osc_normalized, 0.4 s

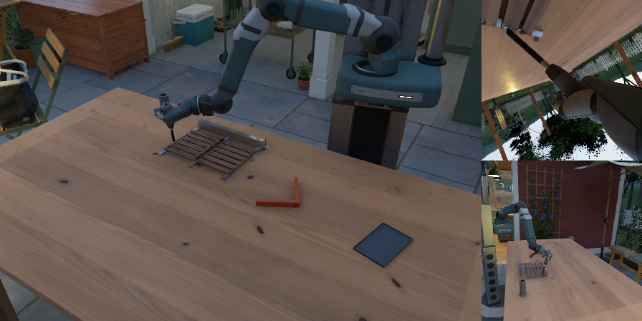R 246 -698 179, -27 -95 14, 87 -30 -40, 0, tips 35 63 103, 20 37 68, 5 35 70. Base. Camera 1469 41 880, -79 -28 -55, -32 95 -1

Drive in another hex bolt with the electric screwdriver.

[-0.279, -0.022, 0.273, 0.053, -0.182, -0.124, 1.00, 0.000, 0.000, 0.000, 0.000, 0.000, 0.000, 0.000, 0.000, 0.000, 0.000, 0.000, 0.000]
